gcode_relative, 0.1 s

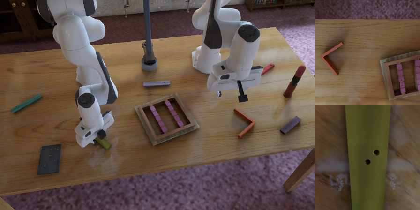R 501 -329 25, 0 1 -100, -63 78 1, 50. L 599 245 354, 0 0 -100, 0 -100 0, 80. Camera 1261 -161 1137, -63 11 -77, 16 99 0

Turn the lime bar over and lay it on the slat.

T1 G91 G1 X-0.3 Y0.2 Z-2.9
